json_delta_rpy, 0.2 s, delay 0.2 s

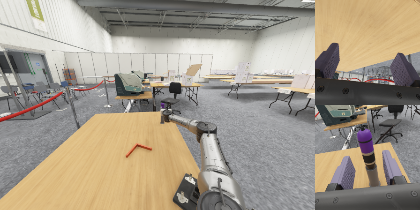R 183 -1023 964, 18 -98 0, -98 -18 0, 52. L 422 293 910, 25 -43 -87, 87 50 0, 94. Base. Head -85 19. Camera 168 -93 1327, 8 -94 -33, -100 -9 0

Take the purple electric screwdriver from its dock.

{"right": {"position": {"x": 3.5, "y": -12.4, "z": 0.1}}}
